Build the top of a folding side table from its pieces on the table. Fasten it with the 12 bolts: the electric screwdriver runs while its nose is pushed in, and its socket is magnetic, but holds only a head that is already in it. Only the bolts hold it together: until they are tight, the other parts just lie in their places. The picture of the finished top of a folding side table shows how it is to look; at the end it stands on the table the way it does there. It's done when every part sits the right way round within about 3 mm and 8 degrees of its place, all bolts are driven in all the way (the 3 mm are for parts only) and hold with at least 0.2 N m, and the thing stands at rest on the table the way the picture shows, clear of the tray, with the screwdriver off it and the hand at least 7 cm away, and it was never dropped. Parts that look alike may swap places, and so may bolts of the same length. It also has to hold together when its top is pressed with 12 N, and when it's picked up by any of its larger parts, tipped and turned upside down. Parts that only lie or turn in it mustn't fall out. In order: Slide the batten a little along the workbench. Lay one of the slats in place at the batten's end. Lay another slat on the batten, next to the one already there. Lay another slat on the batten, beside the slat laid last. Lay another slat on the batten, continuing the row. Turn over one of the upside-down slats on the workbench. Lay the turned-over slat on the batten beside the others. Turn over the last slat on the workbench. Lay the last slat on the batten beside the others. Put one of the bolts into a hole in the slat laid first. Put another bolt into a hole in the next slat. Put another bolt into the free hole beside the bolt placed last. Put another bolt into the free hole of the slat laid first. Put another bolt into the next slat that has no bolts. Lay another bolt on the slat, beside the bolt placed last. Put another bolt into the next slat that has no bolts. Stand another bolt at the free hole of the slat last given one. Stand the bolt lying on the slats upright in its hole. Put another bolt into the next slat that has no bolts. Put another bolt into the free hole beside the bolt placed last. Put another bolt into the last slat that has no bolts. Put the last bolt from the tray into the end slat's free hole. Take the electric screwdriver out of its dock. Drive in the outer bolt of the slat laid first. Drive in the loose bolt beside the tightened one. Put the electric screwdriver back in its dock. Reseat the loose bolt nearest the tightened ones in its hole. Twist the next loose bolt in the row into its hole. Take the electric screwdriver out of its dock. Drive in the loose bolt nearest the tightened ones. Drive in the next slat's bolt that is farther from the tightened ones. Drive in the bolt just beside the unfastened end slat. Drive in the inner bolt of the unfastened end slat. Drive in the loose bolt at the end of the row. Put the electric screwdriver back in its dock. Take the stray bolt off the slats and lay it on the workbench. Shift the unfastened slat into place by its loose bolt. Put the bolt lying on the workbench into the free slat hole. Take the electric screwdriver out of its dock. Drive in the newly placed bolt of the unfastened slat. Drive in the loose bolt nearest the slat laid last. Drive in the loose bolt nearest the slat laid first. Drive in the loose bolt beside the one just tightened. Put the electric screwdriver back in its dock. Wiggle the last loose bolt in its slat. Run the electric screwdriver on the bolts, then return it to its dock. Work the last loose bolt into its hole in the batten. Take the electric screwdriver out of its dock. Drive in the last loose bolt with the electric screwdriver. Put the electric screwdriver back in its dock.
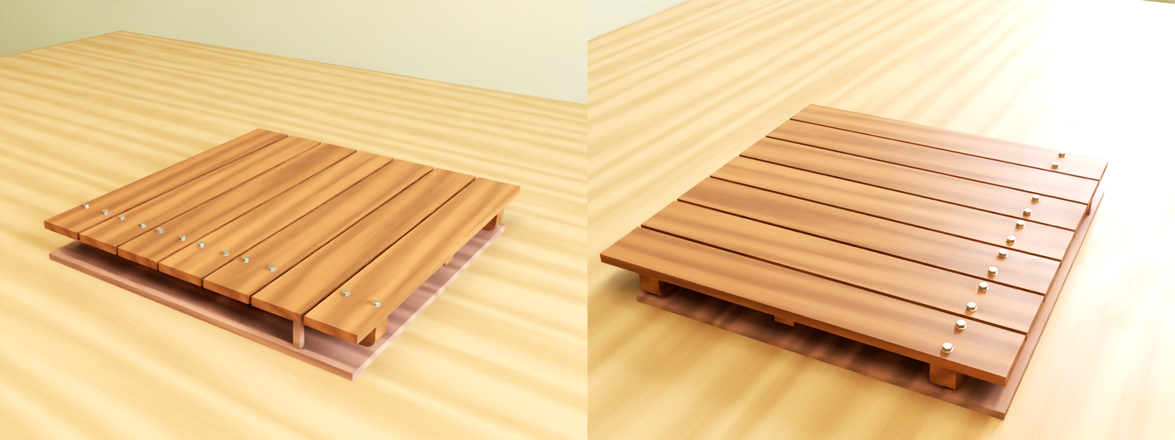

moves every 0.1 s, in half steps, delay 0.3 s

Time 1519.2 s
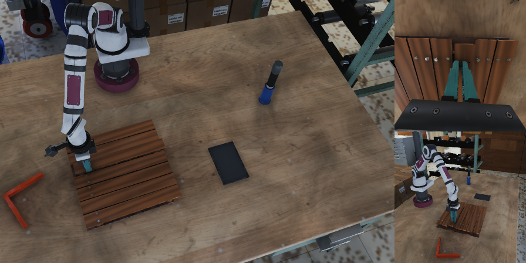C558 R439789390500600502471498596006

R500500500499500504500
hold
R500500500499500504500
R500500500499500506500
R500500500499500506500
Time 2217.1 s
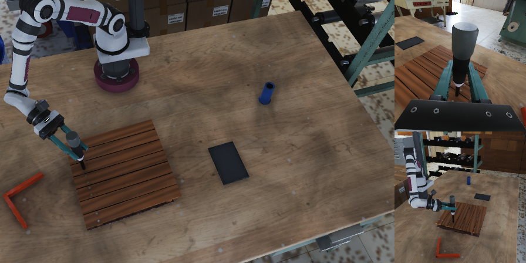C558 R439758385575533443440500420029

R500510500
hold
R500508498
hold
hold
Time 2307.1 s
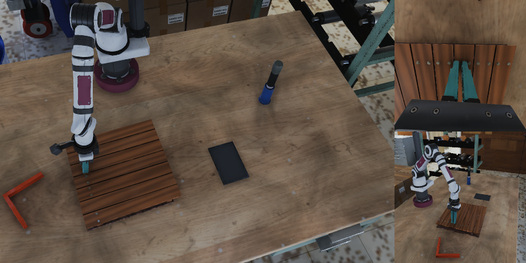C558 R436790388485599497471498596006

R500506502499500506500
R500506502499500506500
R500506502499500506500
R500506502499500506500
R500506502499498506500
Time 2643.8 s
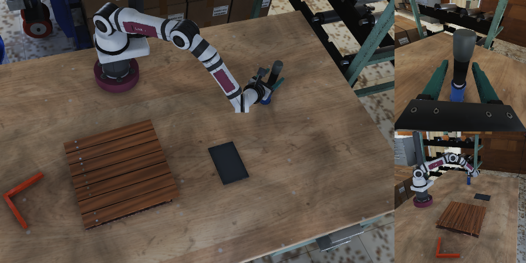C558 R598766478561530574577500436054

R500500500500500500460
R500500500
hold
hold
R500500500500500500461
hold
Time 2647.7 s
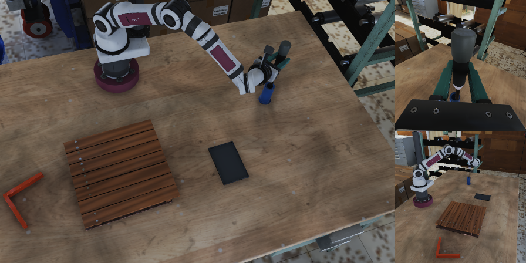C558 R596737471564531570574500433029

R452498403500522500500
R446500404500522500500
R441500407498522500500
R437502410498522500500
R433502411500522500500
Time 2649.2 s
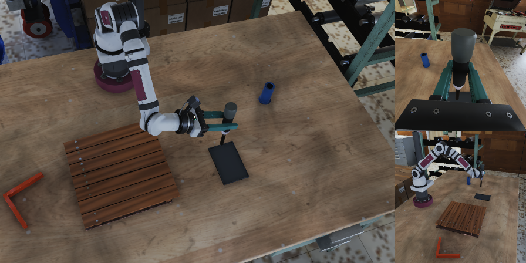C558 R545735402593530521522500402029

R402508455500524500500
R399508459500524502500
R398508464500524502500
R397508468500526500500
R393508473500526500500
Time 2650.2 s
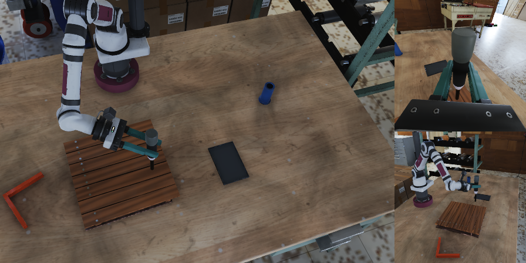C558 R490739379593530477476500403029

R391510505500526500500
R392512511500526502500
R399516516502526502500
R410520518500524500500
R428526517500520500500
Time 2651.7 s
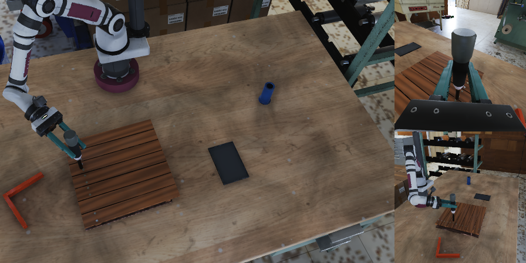C558 R439752383574530439436500423029

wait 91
R500502502
R500506502
R500508502
R501510504500500498500
R501508504
hold
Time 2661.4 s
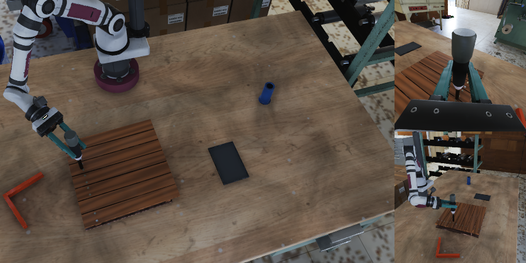C558 R439753384574530439436500423029

R500500500502500500500
hold
R500498500
hold
hold
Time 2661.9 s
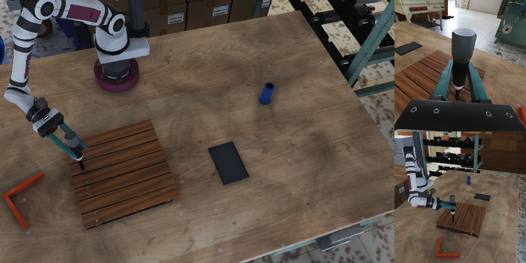C558 R439754384574530440436501423029

R500500500
R500504500
R500508500
R500512500
R500512500
R500510500
R500510500
R500508500
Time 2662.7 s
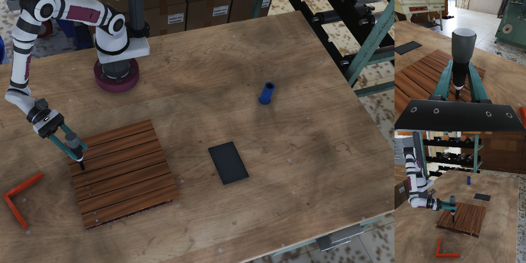C558 R439757384574530440436501423029

R500506500
R500508502
hold
hold
R502506500
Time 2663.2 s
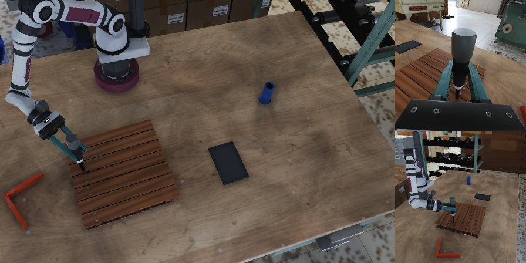C558 R439758384574530439436501423029

hold
R500506500
hold
hold
R502506502
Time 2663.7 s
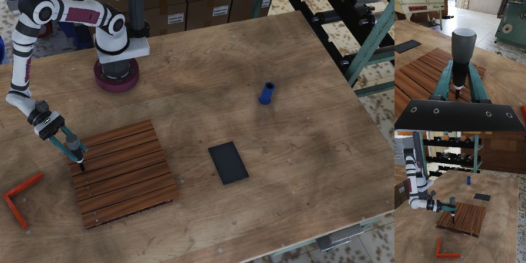C558 R439758384574530439436501423029

hold
hold
hold
hold
hold
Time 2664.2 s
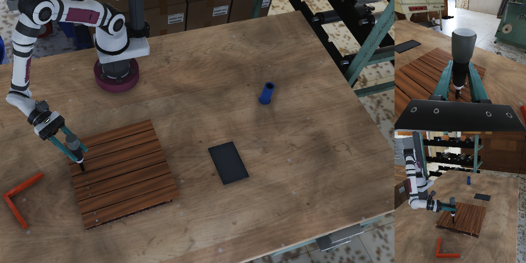C558 R439758384574529439436501423029

hold
hold
hold
R502506500
hold
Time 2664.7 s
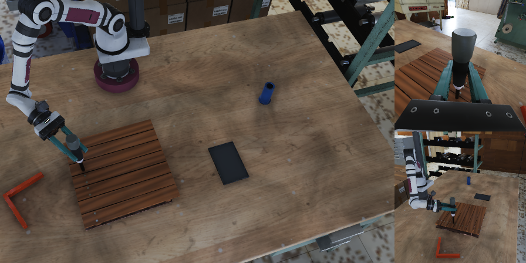C558 R439759384574529439436501423029

hold
hold
R500506502
hold
hold
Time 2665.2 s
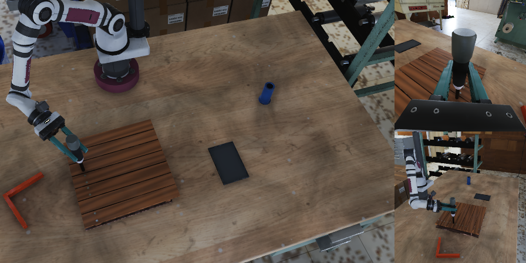C558 R439759384574530439436501423029

hold
R502506500
hold
hold
hold
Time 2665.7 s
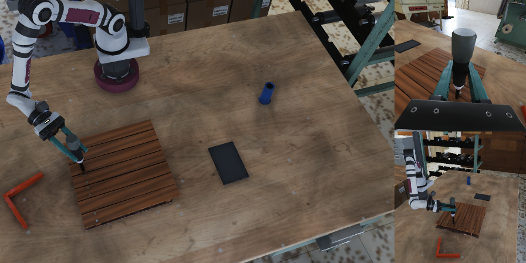C558 R439759384574529439436501423029

hold
hold
hold
hold
hold
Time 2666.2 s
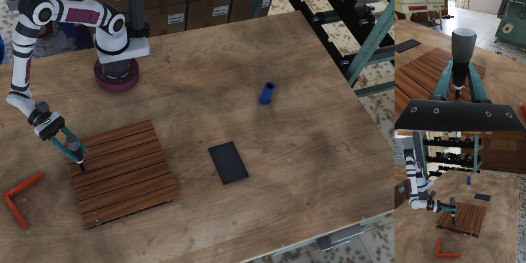C558 R439759384574530439436501423029

hold
hold
R502506502
hold
hold
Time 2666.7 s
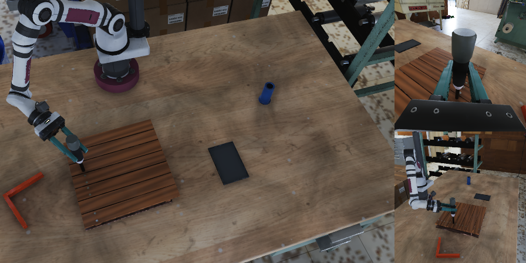C558 R439759384574530439436501423029

hold
R500506500
hold
hold
hold
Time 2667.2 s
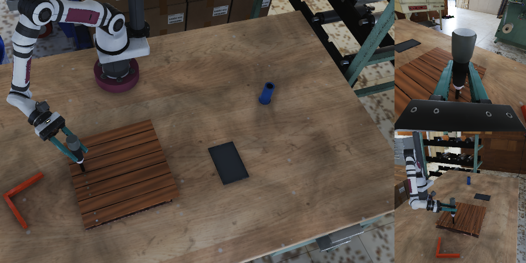C558 R439759384574529440437500423029

hold
hold
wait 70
R500500502
R500498502
R502498502
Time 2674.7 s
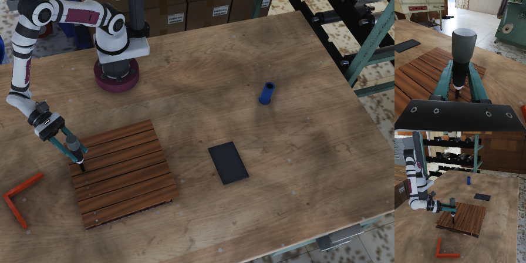C558 R439759384574529439436500423029

R502500502502498500500
R503500504502492500500
R503500504502492500500
R500500502502496500500
R500498502
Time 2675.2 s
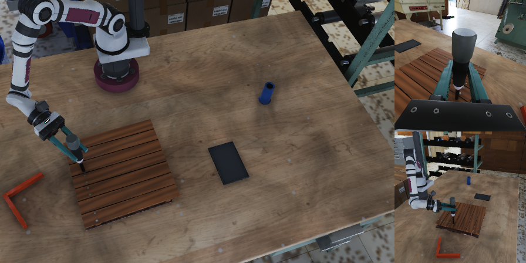C558 R439758384575529441438500421029

R500496500
hold
R500496502
R500496502
hold
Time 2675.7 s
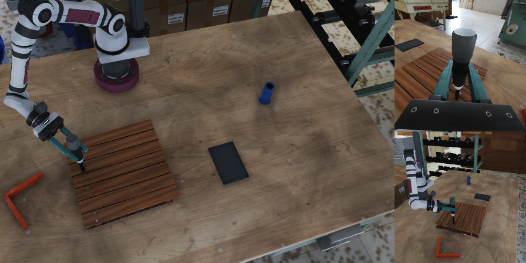C558 R439758384576530443440500420029

hold
hold
hold
hold
hold
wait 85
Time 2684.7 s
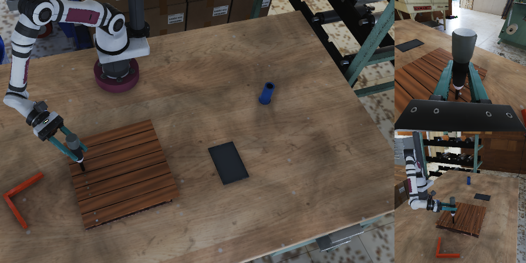C558 R439758384576530443440500420029

R500498500
R500494500
R500488500
R500482500
R500478500
R500476500
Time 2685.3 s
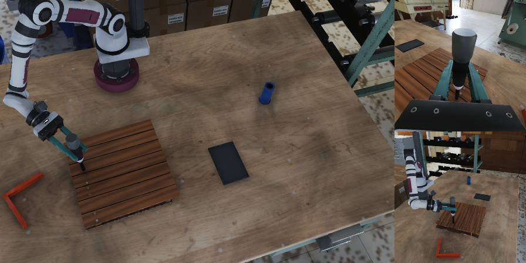C558 R439757384576530443440501420029

R500478500
R500484500
R498490500
hold
R500498500
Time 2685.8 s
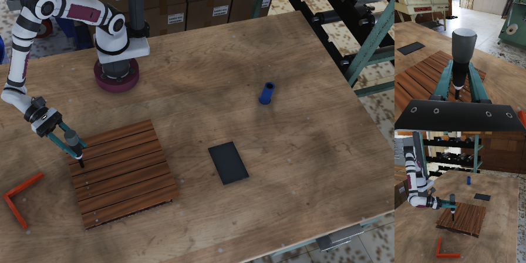C558 R439752384576530443440501420029

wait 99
R498500500
R497504505
R496508511498502500500
R493514519498506500500
R490516524500506500500
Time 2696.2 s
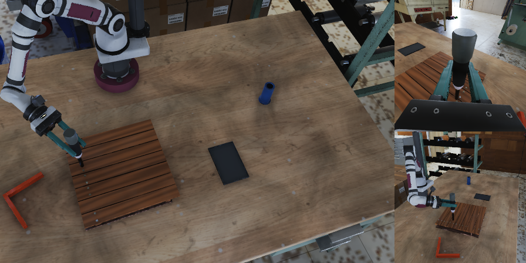C558 R439751384576530443440501420029

R491514520500504500500
R496510513
hold
R498500502
hold
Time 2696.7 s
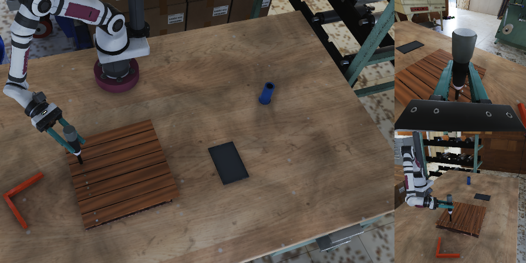C558 R437755389574529439436500423029

R500498500500502500500
hold
hold
hold
hold
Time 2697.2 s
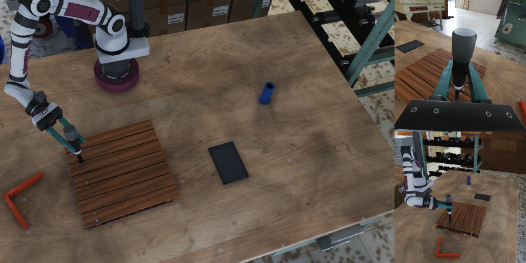C558 R437755390573529439436500423029

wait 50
R500500500
R500504500
R498508500
R498508500
R500506500
R500504500
R500504500
R500504500
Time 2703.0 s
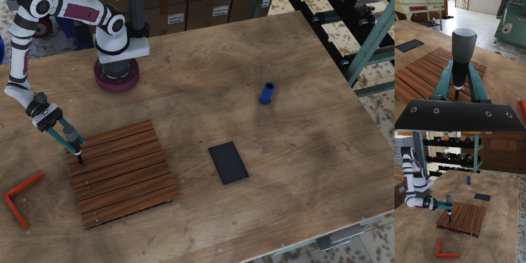C558 R437757390573529439436500423029

R500504500
R500504500
R500504500
R500504500
R500506500
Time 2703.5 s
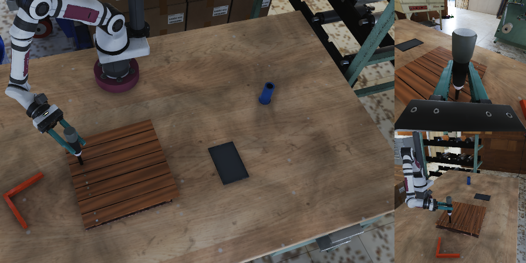C558 R437758390573529439436500423029

R500506500
R502506500
R502508500
R500508500
hold
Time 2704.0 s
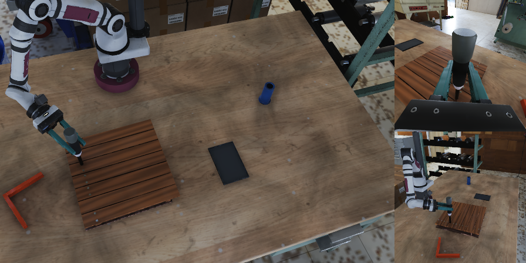C558 R437759390574529439436500423029

R502508500
hold
hold
hold
hold
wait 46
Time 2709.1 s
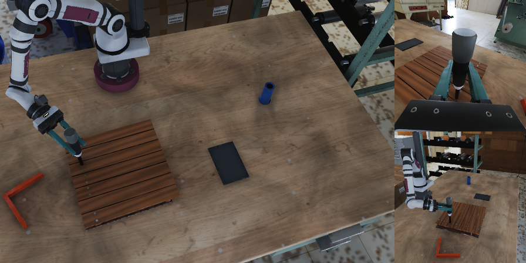C558 R437759390573529439436500423029

hold
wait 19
R502504500
R502500500
R502498500
R502498500
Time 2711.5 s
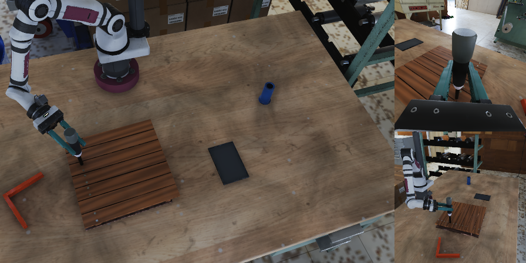C558 R437759390573529439436500423029

R502500502500496500500
R500500502500492500500
R500500502500492500500
hold
R500498500500498500500
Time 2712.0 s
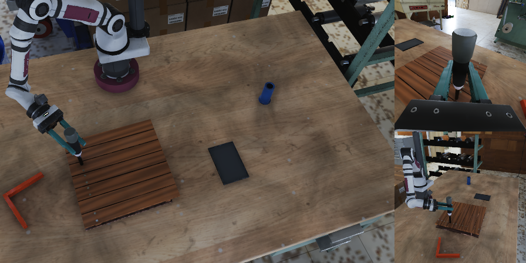C558 R437758390575530440438500422029

R500496500
hold
R500496500
R500496500
hold
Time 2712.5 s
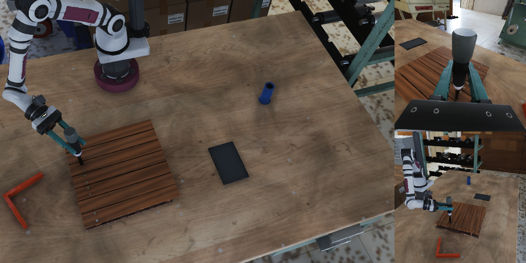C558 R437758390577530443440500420029

hold
hold
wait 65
R500494500
R500488500
R504482497
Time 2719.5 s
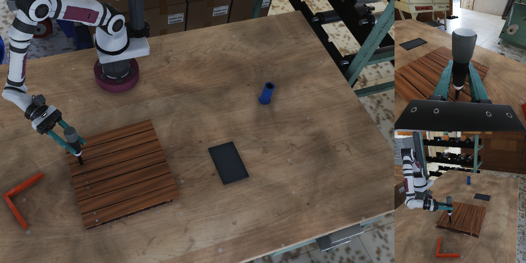C558 R437758390577529443440500420029

R507474495498498500500
R521468490498494500500
R538466485500490500500
R558468481500484500500
R575472478500480498500
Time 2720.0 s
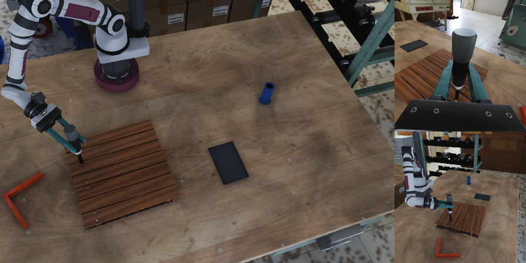C558 R439752389578530444442499419029

R591476477500478498500
R600480480500476498500
R607482485498474498500
R608484491498474500500
R607486497500474500500
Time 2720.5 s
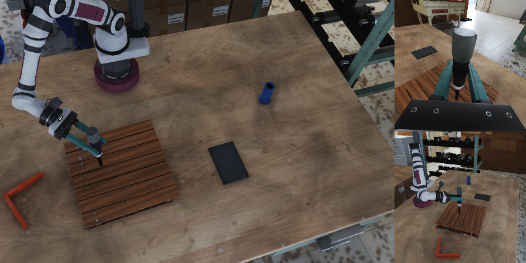C558 R461746383587530460458500409029

R608486501500474498500
R609486507500474498500
R608488513500476498500
R607488519500476498500
R606488524500476500500
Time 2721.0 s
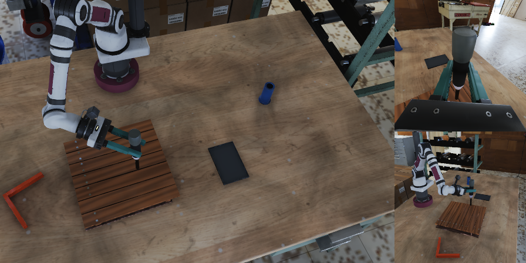C558 R491742383594530483482500402029

R605490530500476500500
R604490534500476498500
R601490539500476498500
R600490545500478498500
R598490549500478498500
